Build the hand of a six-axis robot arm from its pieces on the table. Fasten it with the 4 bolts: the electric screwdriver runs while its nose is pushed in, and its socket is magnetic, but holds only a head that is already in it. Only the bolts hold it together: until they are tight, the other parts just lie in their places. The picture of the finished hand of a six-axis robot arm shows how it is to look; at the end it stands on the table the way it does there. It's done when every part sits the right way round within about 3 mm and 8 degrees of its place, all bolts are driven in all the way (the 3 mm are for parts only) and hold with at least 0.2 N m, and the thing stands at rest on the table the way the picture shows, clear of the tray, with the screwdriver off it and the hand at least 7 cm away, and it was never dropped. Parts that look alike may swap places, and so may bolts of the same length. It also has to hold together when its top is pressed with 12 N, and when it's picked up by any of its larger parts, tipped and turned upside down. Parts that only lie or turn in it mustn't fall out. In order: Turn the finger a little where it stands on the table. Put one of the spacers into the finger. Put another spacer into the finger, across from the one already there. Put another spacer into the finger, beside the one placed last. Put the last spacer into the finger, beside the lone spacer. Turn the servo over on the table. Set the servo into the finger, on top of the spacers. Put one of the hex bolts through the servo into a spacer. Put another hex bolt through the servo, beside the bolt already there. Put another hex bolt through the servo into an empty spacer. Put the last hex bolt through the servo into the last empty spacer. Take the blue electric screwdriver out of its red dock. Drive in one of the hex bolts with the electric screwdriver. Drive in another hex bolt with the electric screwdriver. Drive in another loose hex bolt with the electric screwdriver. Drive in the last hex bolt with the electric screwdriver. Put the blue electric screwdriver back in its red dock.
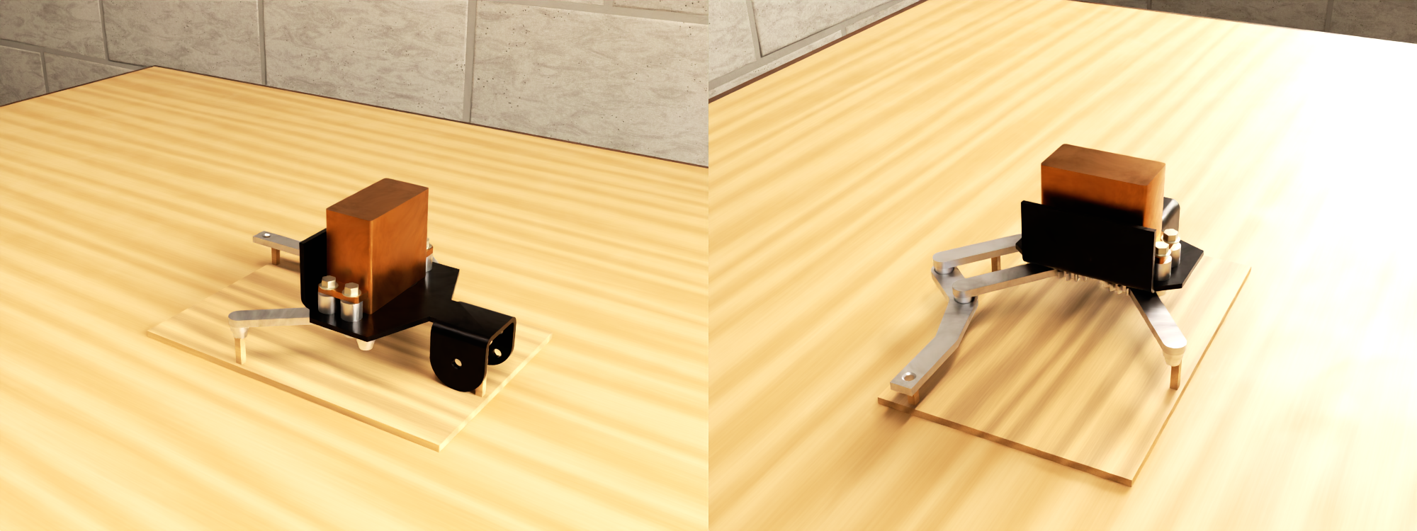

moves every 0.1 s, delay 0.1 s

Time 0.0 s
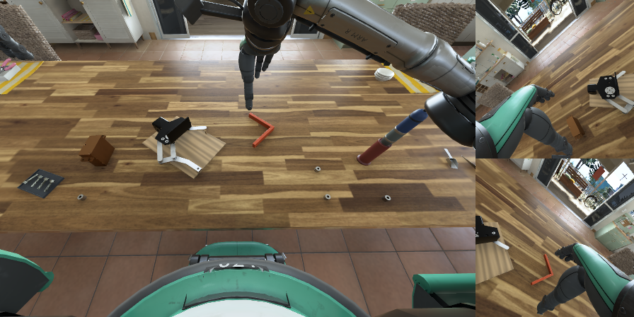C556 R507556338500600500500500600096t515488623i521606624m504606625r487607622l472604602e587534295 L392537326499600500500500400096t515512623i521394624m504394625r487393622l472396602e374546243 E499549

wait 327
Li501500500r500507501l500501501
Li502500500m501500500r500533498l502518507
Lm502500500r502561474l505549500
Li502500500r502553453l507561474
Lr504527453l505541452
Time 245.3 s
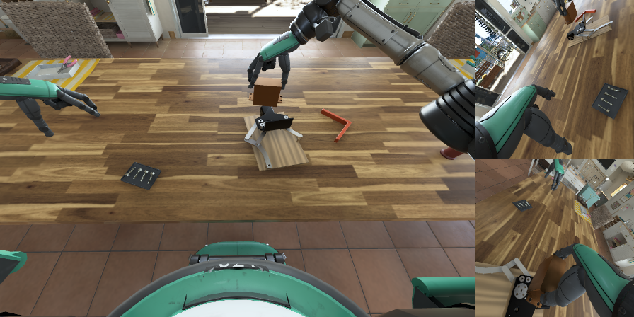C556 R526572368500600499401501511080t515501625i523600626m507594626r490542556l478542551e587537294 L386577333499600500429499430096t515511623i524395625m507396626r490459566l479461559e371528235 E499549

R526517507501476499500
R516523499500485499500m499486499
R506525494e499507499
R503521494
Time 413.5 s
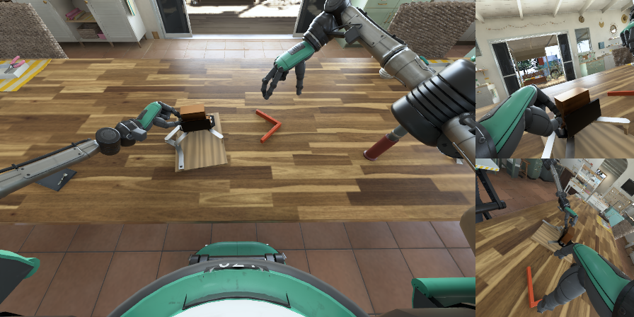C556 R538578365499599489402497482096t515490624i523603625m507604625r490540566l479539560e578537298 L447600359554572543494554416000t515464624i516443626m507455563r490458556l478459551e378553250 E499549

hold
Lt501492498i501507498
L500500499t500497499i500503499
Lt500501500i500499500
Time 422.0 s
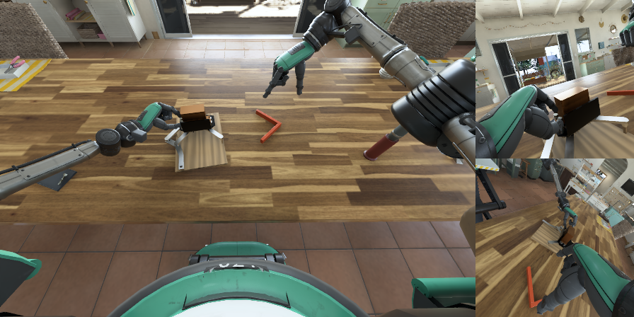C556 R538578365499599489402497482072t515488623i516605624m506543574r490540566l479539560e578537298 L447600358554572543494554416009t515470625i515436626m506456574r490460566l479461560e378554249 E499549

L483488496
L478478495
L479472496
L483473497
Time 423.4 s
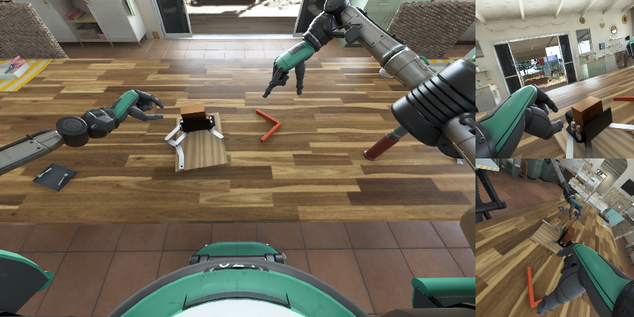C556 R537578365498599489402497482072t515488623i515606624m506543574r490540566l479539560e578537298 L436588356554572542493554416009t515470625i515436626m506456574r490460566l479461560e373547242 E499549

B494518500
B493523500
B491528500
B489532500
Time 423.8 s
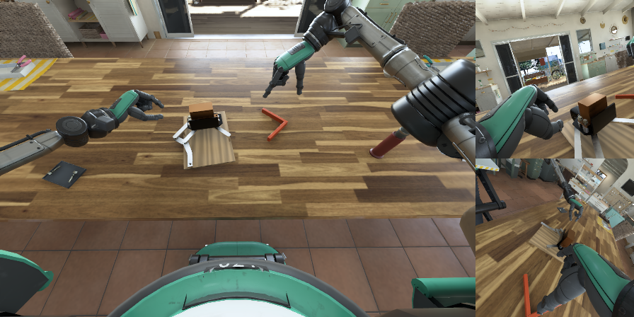C556 R538578365499599489402497482072t515488623i515606624m506543574r490540566l479539560e579537299 L436588356554572543494554416009t515470625i515436626m506456574r490460566l479461560e375547242 E499549

B488536500
B487540500
B486544500
B484547500
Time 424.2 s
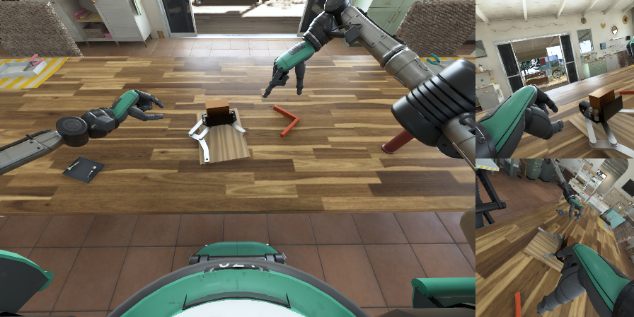C556 R538578365499599489402497482072t515488623i515606624m506543574r490540566l479539560e580537299 L436588356554572543493554416009t515470625i515436626m506456574r490460566l479461560e376547242 E499549

B483549500
B483552500
B483554500
B482556499
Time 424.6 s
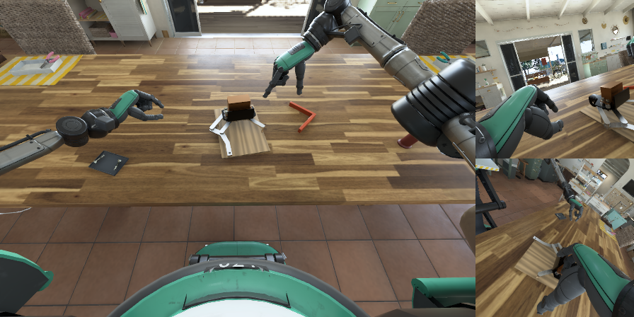C556 R537578366499599489402497482072t515488623i515606624m506543574r490540566l479539560e580537299 L436587357554572543493554416009t515470625i515436626m506456574r490460566l479461560e376547243 E499549

B481557500
B481558500
B480557500
B481557499
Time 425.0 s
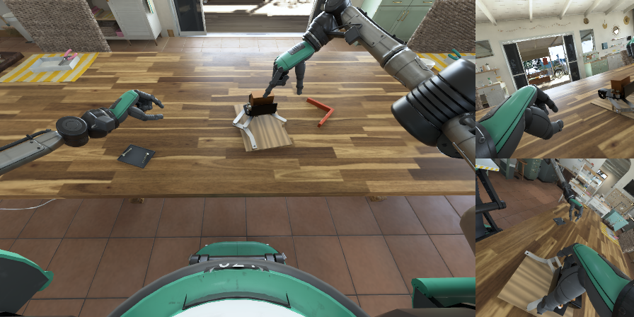C556 R538578365499599489402497482072t515488623i515606624m506543574r490540566l479539560e581537299 L436588357554572543494554416009t515470625i515436626m506456574r490460566l479461560e377547243 E499549

B481557500
B482556500
B482554500
B483552500
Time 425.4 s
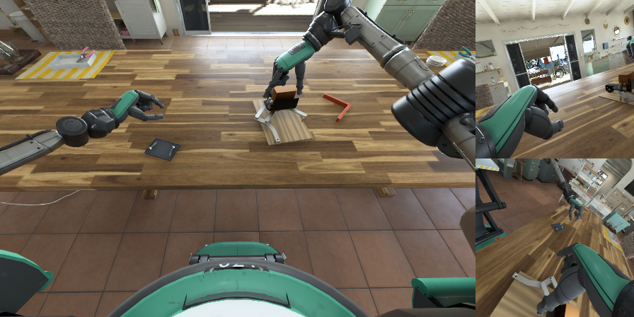C556 R538578365499599489402497482072t515488623i515606624m506543574r490540566l479539560e581537299 L436588356554572543494554416009t515470625i515436626m506456574r490460566l479461560e377547243 E499549

B483549500
B484546500
B485544500
B487541500
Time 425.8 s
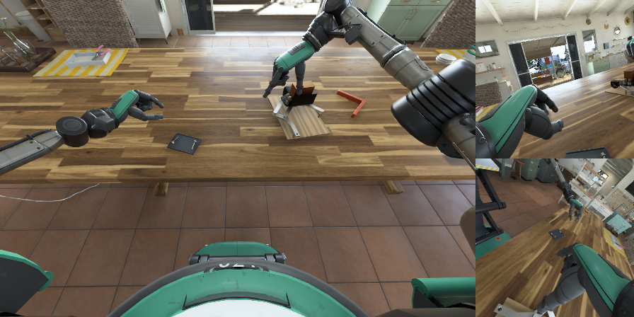C556 R538578366499599489402497482072t515488623i515606624m506543574r490540566l479539560e580537299 L436588357554572543494554416009t515470625i515436626m506456574r490460566l479461560e376547243 E499549

B488536500
B490532500
B491528500
L502499500 B492523500
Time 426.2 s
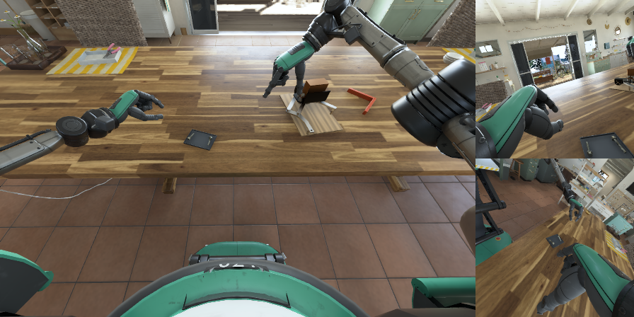C556 R538578366499599489402497482072t515488623i515606624m506543574r490540566l479539560e580537299 L436588357554572543494554416009t515470625i515436626m506456574r490460566l479461560e375547242 E499549

B493518500
B496513500
B498508500
hold
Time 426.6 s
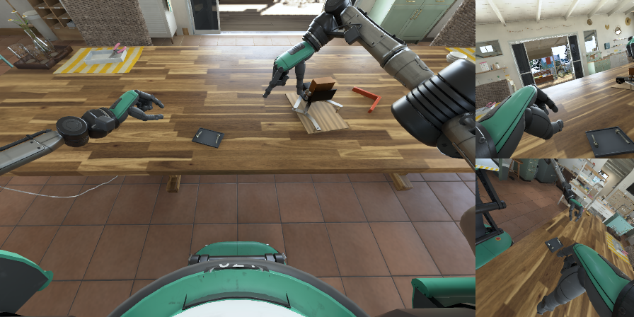C556 R538578366499599489402497482072t515488623i515606624m506543574r490540566l479539560e579537299 L436588357555572543494554416009t515470625i515436626m506456574r490460566l479461560e374547242 E499549

hold
hold
hold
hold
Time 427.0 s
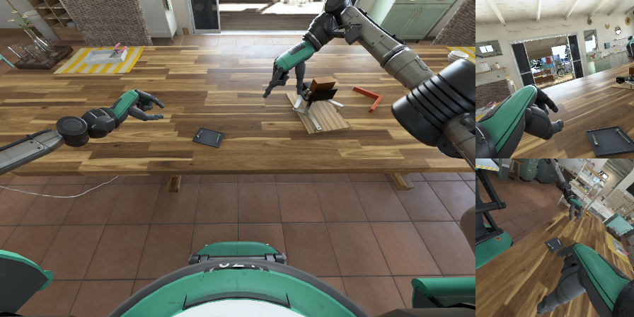C556 R538578365499599489402497482072t515488623i515606624m506543574r490540566l479539560e578537298 L436588356554572543494554416009t515470625i515436626m506456574r490460566l479461560e373547242 E499549

hold
hold
hold
hold
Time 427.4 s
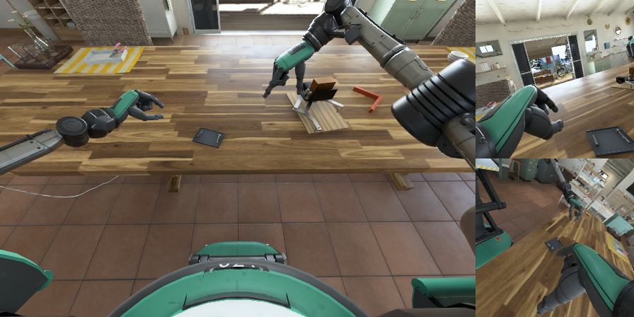C556 R538578365499599489402497482072t515488623i515606624m506543574r490540566l479539560e578537298 L436588357554572543494554416009t515470625i515436626m506456574r490460566l479461560e374547242 E499549

hold
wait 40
R496501499501500500500t500504501i500499500 L496499498499500501500
R488503498503501500500t500509503i500495502m500500499l500500499 L488497495497500504500
R480506497505501501500t500519503i500485504m500500497r500501498l500500498 L479494491495500507500
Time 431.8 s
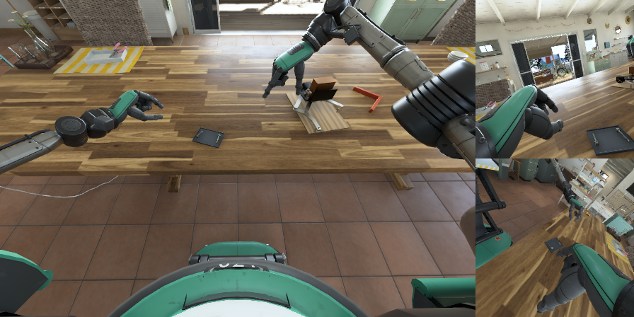C556 R536579365499599490402497482069t515490624i515604624m506543574r490540566l479539560e578538298 L435588356554573542493553416009t515470625i515436626m506456574r490460566l479461560e373546242 E499549

R476508496506501501500t500529501i500474504m500500497r500500497l500500497 L471492488493499509500
R474509495507501501500t501531499i501470502m500500497r500500497 L467492485491498510500
R470510495508501501500t501519498i501481500m500500497r500500497l501501497 L461491483490498511500
R466511494509501501500t502523492i503475491m500500497r500500497 L455490481488498513500
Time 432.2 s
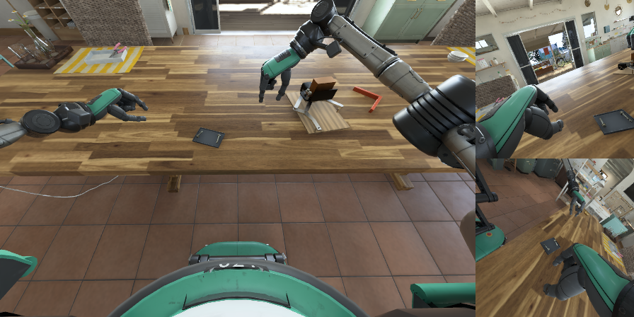C556 R527582364498600499401498484021t516523625i516574628m507543570r490540562l479539556e581542296 L423585351543583535488543411009t515470625i515436626m506456574r490460566l479461560e371534238 E499549

R464511494509502501500t499501499i499496497m500500502r500499503l500499503 L451490480487499514500e499477481
R464511495509502501500r500499503l500499503 L450489480487499515500
R464512495510502501500t498486503i498513502r500499503e499506499 L451489480488499515500
R462514495510501501500t499495501i499504501m500500502r500500502l500500502 L451490480487499515500
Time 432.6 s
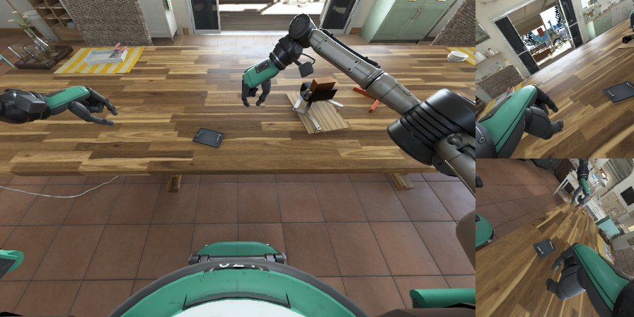C556 R512587363498599512401499486012t515528624i515566625m507543571r490539564l479539558e582546295 L402582343524595520484525405009t515470625i515436626m506456574r490460566l479461560e371524230 E499549

R459515494511502501500m500500502 L453490481487498514500
R455516493512502502500t500503500i500499500m500500502r500501501 L455490482488498513500
R452517493513502502500t500505500i500494500 L464493486491499511500
R451517493513502501500t501506499i501493499 L474495489493500508500
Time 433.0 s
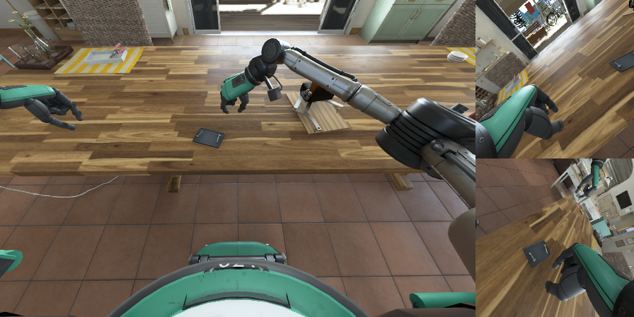C556 R495593362497596527401500488016t515526624i515569625m507543573r490540566l479539560e579550295 L382578335505600505483505402009t515470625i515436626m506456574r490460566l479461560e371519226 E499549

R451517493513502501500t501514496i502485496m500500498r500501498l500500498e481507504 L487498494496500505500
R452517493513502501500t503524492i504477491m500500497r500500497l500500497 L495499498
R453519493513502502500t503524491i504478491m500500497r500500497 L500500500
R453520493513502502500t501514495i502488495m500500497r500500497l501500497
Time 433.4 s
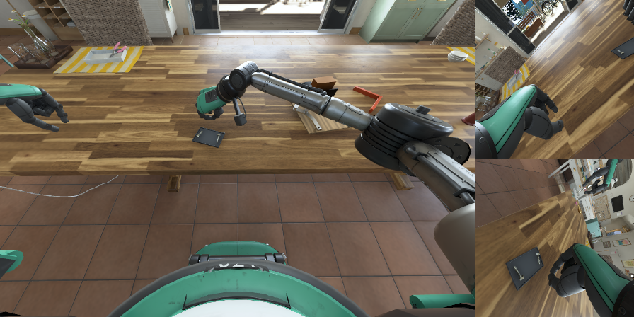C556 R475600360497590543400501491000t516542620i518552621m507543571r490540563l479539557e571553297 L377577332499600500483500401009t515470625i515436626m506456574r490460566l479461560e371518225 E499549

R461526494511502501500t501510496i499491496m500500497r500500497
R471531495508501500500t500507497i497493497m500500497r500500497l501501498
R484530498505501500500t499488504i498511504m499500505r500500505l499500503
R494524500i498511504m500500503l499500504
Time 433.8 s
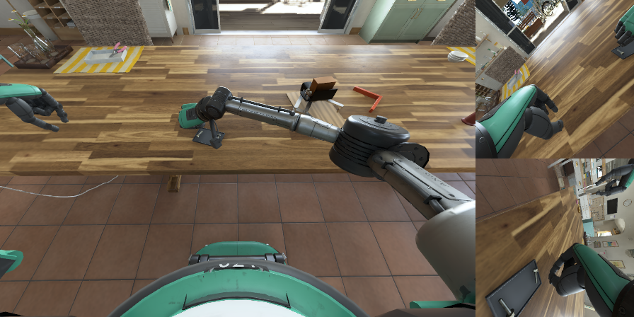C556 R460610358497584555400501493000t516542621i517553622m507543568r490540560l480539555e560558296 L377577332499600500483500401009t515470625i515436626m506456574r490460566l479461560e371518226 E499549

R501514501m500500502r499501504
Rm500500502r500500501l500500502
R501501500t500499500
Rm500500502
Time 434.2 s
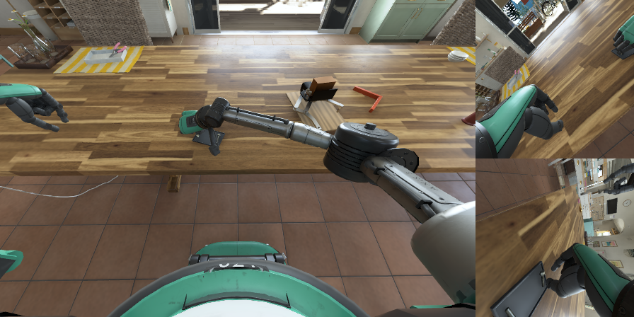C556 R460615358497583556400501493007t515531625i516563626m506543573r490540566l479539559e558561295 L377577332499600500483500401009t515470625i515436626m506456574r490460566l479461560e371518225 E499549

hold
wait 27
R501502503
R502507508
R502510509
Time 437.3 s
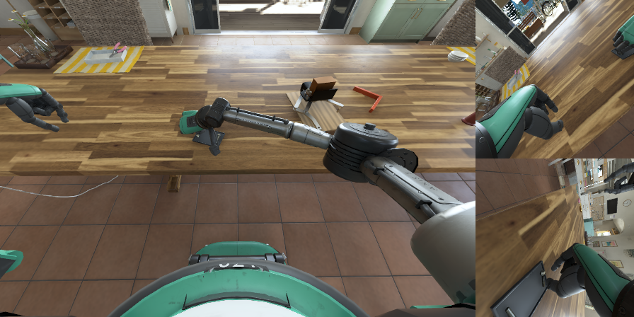C556 R460616359497583556400501494007t515531624i516563626m507543574r490540566l479539559e558562295 L377577332499600500483500401009t515470625i515436626m506456574r490460566l479461560e371518226 E499549

R501512506
R501509502500499500500
R502506500500497501500
R504502499500494501500e505496501
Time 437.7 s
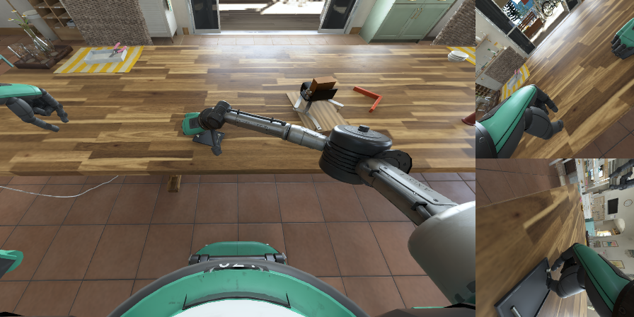C556 R460620361496583556400501492007t515531624i516563626m507543574r490540566l479539559e556563294 L377577332499600500483500401009t515470625i515436626m506456574r490460566l479461560e371518225 E499549

R506501498500492500500
R506499498500491500500
R507500498500489500500
R506500499500489500500i500498499
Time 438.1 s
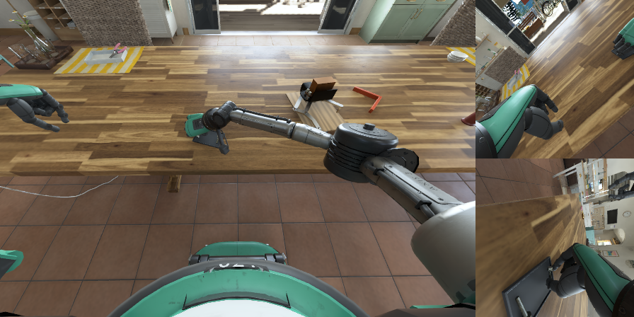C556 R462621360490583555402500481008t515531624i515565626m507543574r490540566l479539559e558562295 L377577332499600500483500401009t515470625i515436626m506456574r490460566l479461560e371518226 E499549

R505500499500490500500
R504498499499493500500i501494498
R503493498499495499500i501492498
R501488496i502490498
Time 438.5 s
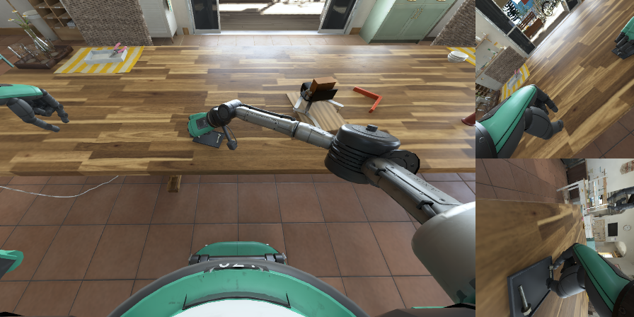C556 R463620360483583553405500469010t515531624i514569626m507543574r490540566l479539559e559562294 L377578332499600500483500401009t515470625i515436626m506456574r490460566l479461560e371518225 E499549

R499484494500499500500i501495499
R498487494i500501501
hold
hold
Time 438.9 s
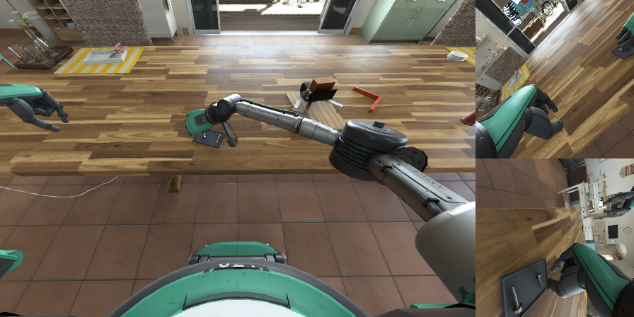C556 R463615358482583553405500468007t515531624i516562625m507543574r490540566l479539559e561560295 L377577332499600500483500401009t515470625i515436626m506456574r490460566l479461560e371518226 E499549

hold
hold
hold
hold
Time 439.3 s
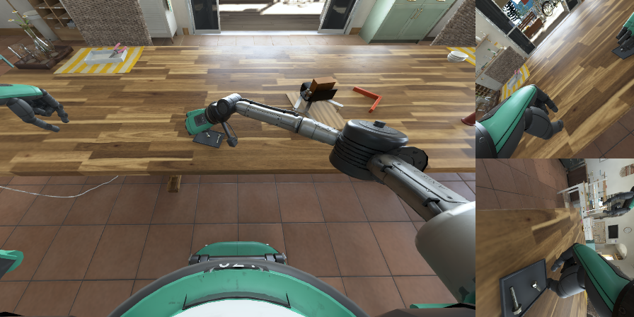C556 R463615358482583553405500468007t515531624i516562626m507543574r490540566l479539559e561560295 L377577332499600500483500401009t515470625i515436626m506456574r490460566l479461560e371518226 E499549

hold
hold
hold
hold
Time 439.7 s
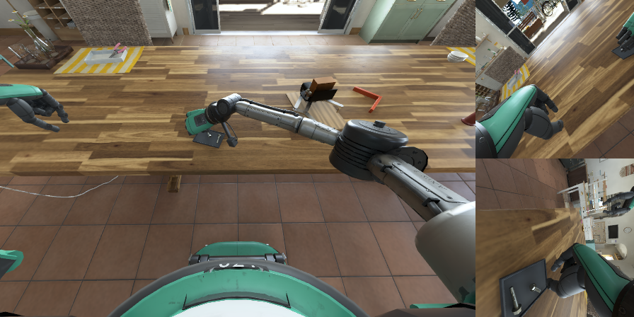C556 R463615358482583553405500468007t515531624i516562626m507543574r490540566l479539559e561560295 L377577332499600500483500401009t515470625i515436626m506456574r490460566l479461560e371518226 E499549

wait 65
R503500500502496501500
R506501500504490503500
R511503500507482505500
R515505500509476507500
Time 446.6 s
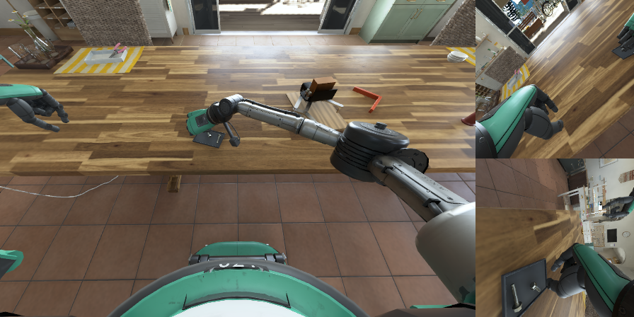C556 R464615358478581554408500462007t515531624i516562626m507543574r490540566l479539559e562561295 L377577332499600500483500401009t515470625i515436626m506456574r490460566l479461560e371518226 E499549

R517506501511473508500
R517505502511472509500
R515505502510474508500
R513506502509478507500
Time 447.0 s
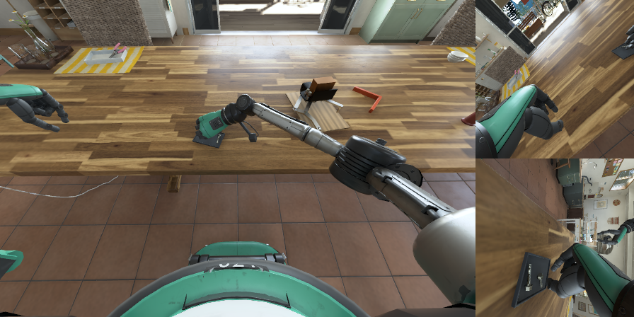C556 R469617358451570551427498432007t515531624i516562626m507543574r490540566l479539559e563568291 L377577332499600500483500401009t515470625i515436626m506456574r490460566l479461560e371518226 E499549

R509509501506485505500
R504511500503492502500
R501508500
hold
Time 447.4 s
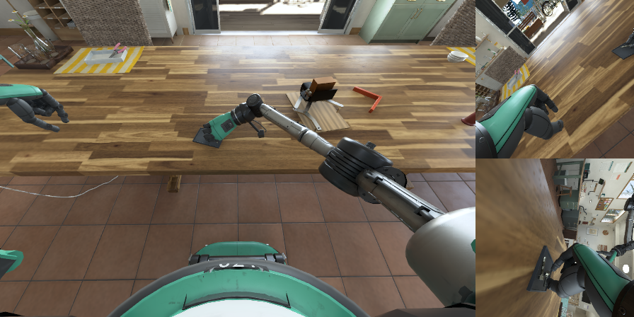C556 R472620358435562544444500417007t515531624i516562626m507543574r490540566l479539559e558569291 L377577332499600500483500401009t515470625i515436626m506456574r490460566l479461560e371518226 E499549

R500500500
hold
hold
hold
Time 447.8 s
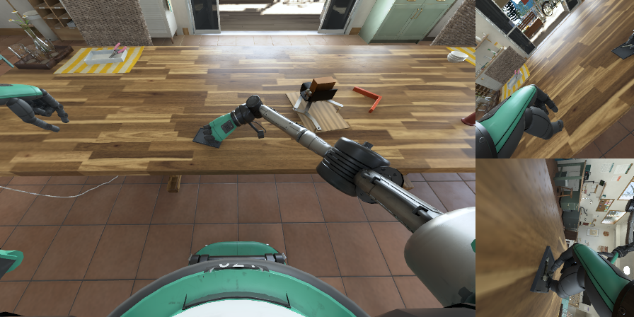C556 R472621358435562544444500417007t515531624i516562626m507543574r490540566l479539559e557569291 L377577332499600500483500401009t515470625i515436626m506456574r490460566l479461560e371518226 E499549

R500500500
R500501500
R500503500
R500503500
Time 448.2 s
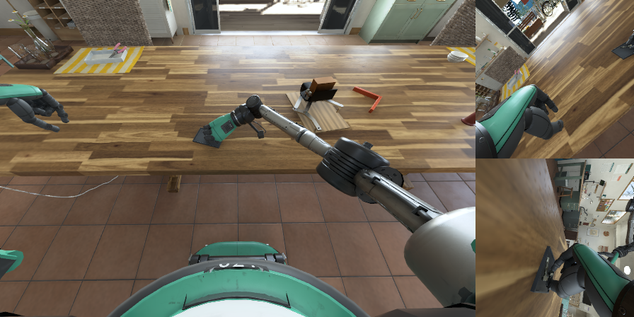C556 R472621358435562544444500417007t515531624i516562626m507543574r490540566l479539559e557569291 L377577332499600500483500401009t515470625i515436626m506456574r490460566l479461560e371518226 E499549

R500503500
R500500500i500501500
hold
hold
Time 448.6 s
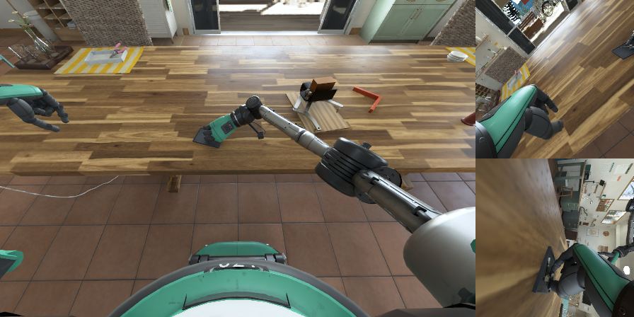C556 R472622358435562544444500417007t515531624i516562626m507543574r490540566l479539559e556569291 L377577332499600500483500401009t515470625i515436626m506456574r490460566l479461560e371518226 E499549

Ri499501500
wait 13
Rt501505500i501495500
Rt500505500
Rt500505500i501494500
Rt500505500i501494500
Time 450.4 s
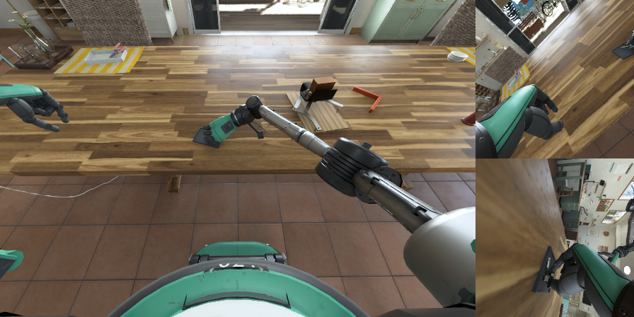C556 R472622358435562544444500417003t515534624i516560626m507543574r490540566l479539559e556569291 L377577332499600500483500401009t515470625i515436626m506456574r490460566l479461560e371518226 E499549

Rt500502499i500496499
Rt501507498i501492497m500500498r500500499l500500499
Rt502510496i502489495m500500497r500500497l501500497
Ri502490496m500500497
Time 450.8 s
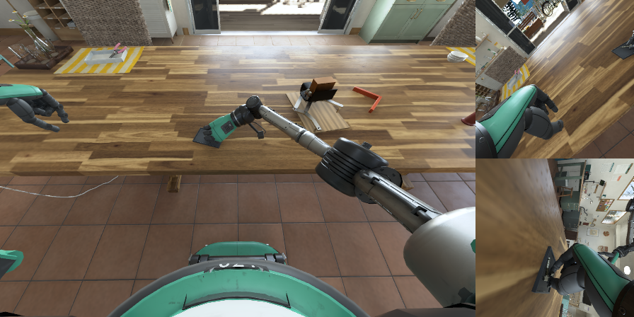C556 R472622358435562544444500417001t515535625i516558626m507543573r490540565l479539559e556569291 L377577332499600500483500401009t515470625i515436626m506456574r490460566l479461560e371518226 E499549

Rt501511497i502489497m500500497r500500497l501501497
Rm500500497r500500497
Rm500500497l500500498
R500500500m500500497r500500497l500500498
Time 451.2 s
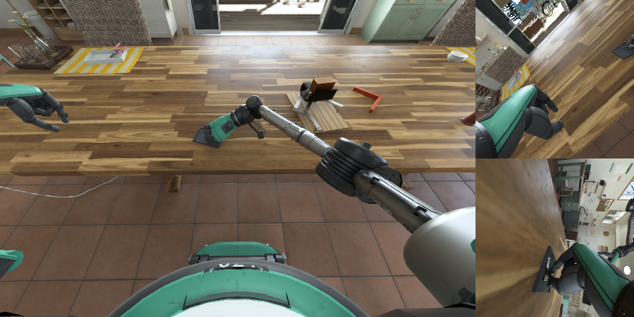C556 R472622358435562544444500417000t515536624i516558626m507543569r491540562l480540555e556569291 L377577332499600500483500401009t515470625i515436626m506456574r490460566l479461560e371518226 E499549

Rm500500497l500500498
Rm500500497r500501497l500501498
Rm500500497l500501498
Rm500501498r499501498
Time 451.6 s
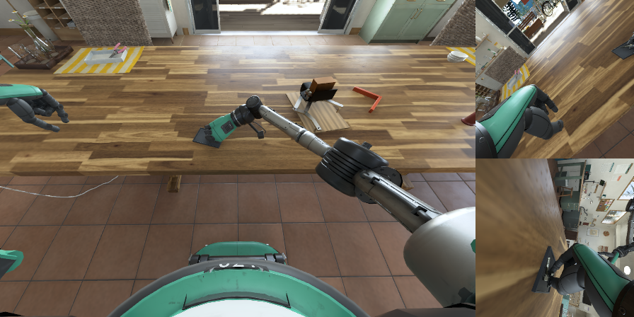C556 R472622358435562544444500417000t515536624i516558626m507544566r491540558l479540553e556569291 L377577332499600500483500401009t515470625i515436626m506456574r490460566l479461560e371518226 E499549

Rm500501498r499501499l500501499
hold
Rr500502499l500501499
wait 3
Rt502510497
hold
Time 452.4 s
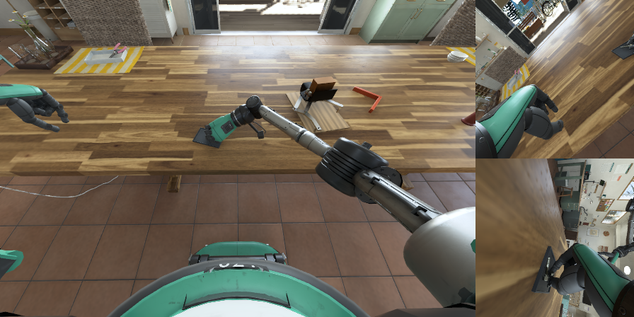C556 R472622358435562544444500417000t515536624i516558626m507545563r490543556l478542551e556569291 L377577332499600500483500401009t515470625i515436626m506456574r490460566l479461560e371518226 E499549

hold
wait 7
R500496500
R500489500
R500477500
